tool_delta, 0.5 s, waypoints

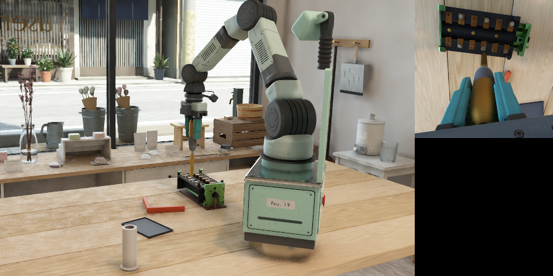R -40 371 1910, 0 100 0, 70 0 -71, 30. Camera 623, 1 20 98, 100 -3 0

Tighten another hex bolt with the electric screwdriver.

R509501505500500519490
